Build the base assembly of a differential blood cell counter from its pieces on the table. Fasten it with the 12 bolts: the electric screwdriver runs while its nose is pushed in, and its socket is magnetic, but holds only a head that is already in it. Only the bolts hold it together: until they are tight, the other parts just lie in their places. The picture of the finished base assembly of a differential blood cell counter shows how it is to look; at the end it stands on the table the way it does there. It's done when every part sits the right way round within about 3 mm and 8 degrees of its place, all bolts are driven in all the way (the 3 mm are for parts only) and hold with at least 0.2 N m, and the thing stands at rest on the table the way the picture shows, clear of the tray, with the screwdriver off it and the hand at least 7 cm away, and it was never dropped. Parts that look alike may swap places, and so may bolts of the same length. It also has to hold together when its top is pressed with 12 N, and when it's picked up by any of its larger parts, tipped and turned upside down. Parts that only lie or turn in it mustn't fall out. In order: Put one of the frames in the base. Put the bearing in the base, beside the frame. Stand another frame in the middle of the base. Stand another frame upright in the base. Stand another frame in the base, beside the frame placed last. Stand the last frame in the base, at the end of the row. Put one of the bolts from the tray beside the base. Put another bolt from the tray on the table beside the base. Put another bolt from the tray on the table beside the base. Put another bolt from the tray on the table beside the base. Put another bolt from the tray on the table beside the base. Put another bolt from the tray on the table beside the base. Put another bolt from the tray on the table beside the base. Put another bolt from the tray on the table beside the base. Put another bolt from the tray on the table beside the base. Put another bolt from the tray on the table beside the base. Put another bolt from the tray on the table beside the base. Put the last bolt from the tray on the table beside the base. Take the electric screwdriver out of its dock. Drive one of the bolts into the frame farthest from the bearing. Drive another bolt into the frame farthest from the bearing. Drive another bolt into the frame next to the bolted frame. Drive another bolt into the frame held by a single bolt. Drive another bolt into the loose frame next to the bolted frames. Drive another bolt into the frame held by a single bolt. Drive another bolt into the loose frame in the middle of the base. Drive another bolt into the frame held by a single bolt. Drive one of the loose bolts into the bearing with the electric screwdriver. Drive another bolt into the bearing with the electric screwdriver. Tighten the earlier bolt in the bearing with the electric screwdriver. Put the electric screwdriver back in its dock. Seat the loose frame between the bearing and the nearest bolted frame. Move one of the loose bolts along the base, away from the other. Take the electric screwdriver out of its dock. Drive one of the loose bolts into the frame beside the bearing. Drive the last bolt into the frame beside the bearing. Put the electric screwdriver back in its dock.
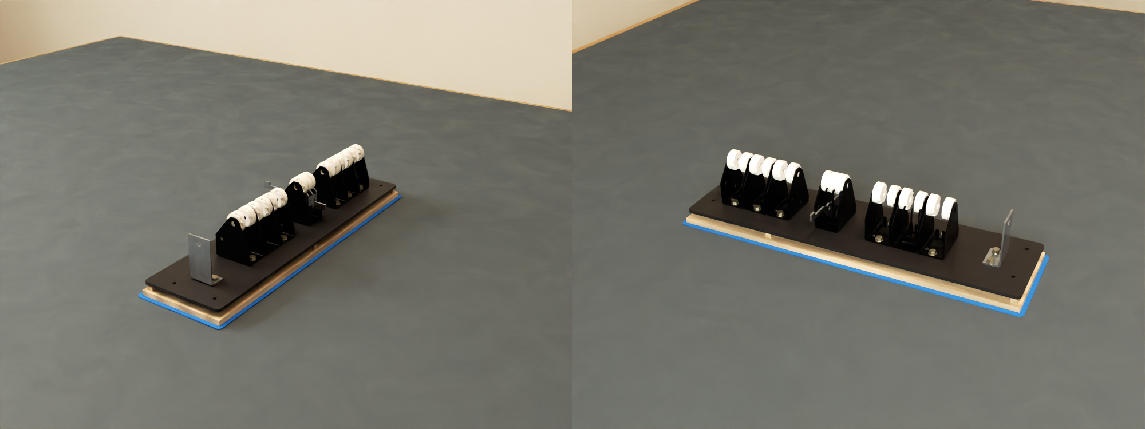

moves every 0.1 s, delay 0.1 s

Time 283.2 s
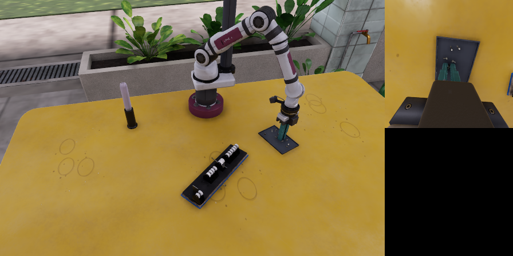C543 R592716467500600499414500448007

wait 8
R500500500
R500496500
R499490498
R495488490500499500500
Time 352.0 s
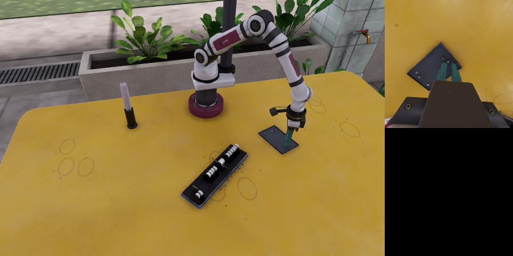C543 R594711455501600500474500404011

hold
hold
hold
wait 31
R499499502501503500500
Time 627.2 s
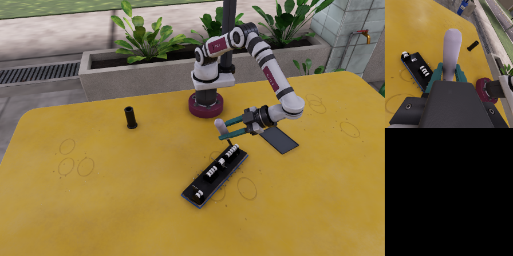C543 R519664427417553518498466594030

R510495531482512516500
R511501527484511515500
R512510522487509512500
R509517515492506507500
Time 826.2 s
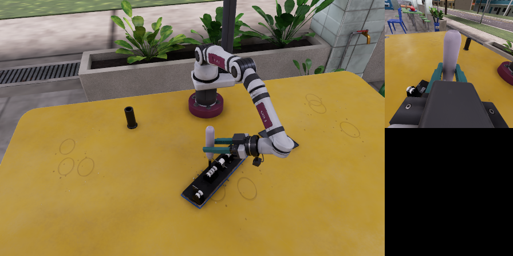C543 R506674421411531533536502593029

R500501500
R500501500
R500501500
hold
R500500500
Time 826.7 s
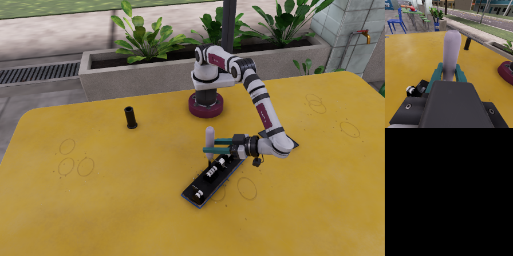C543 R506675421411531533536502593029

hold
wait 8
R500501500
R499503501
R499503500
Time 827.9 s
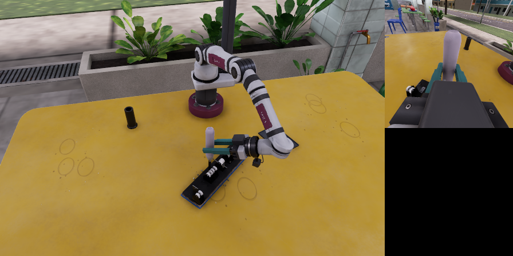C543 R506676421411531533536502593029

R500503500
R500504500
R500504500
hold
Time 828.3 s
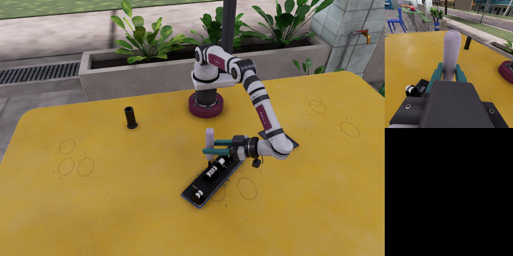C543 R506676421411531533536502593029

hold
hold
R499503500
hold
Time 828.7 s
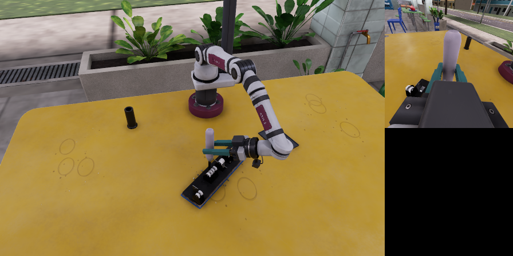C543 R506676421411531533536502593029

hold
hold
hold
hold
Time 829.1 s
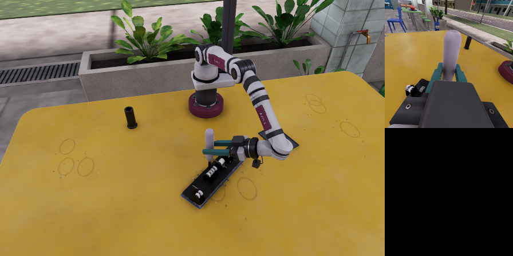C543 R506677421411531533536502593029

hold
hold
hold
hold
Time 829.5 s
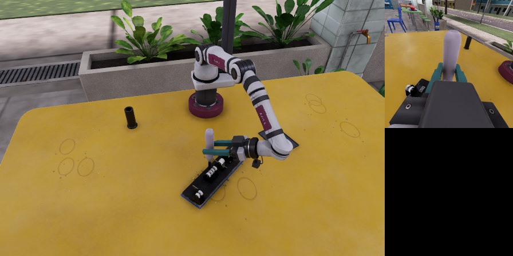C543 R506677421411531533536502593029

hold
hold
hold
hold
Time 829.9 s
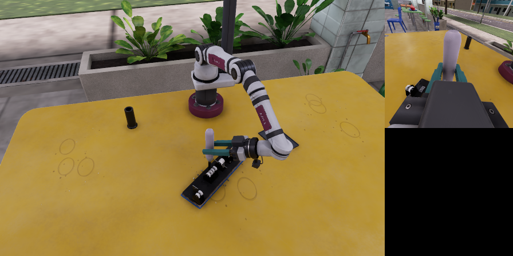C543 R506677421411531533536502593029

hold
hold
hold
hold
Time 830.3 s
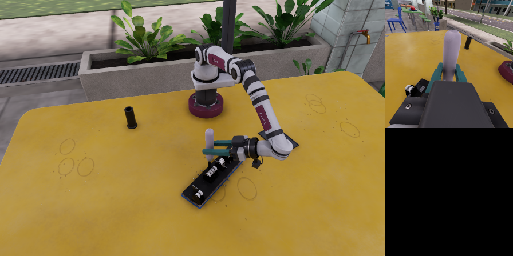C543 R506677421411531533536502593029

R499502501
hold
R499502500
R500502500
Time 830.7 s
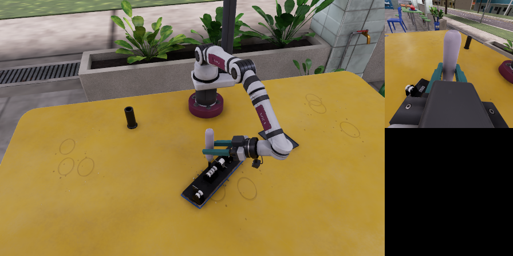C543 R506677421411531533536502593029

hold
R500503500
hold
hold
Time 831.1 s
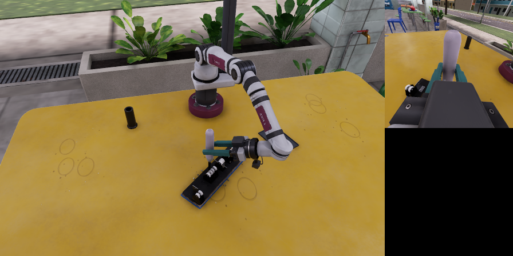C543 R506677421411531533535502593029

R499502501
hold
hold
hold
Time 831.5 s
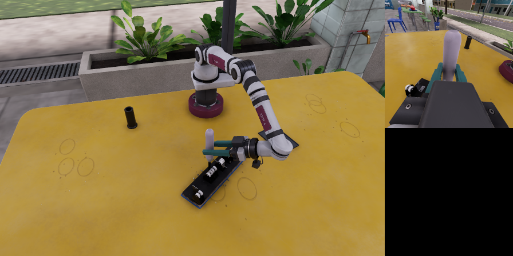C543 R506677421411531533536502593029

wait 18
R500497500
R500488500
R499477500
R499464500
R500462500502499499500
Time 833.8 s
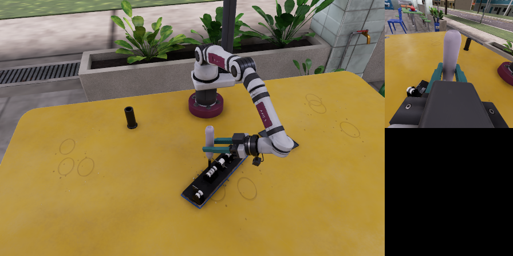C543 R506672421411531533535502593029

R501469498507497496500
R501482496512494493500
R502496494517491489500
R503506493519489487500
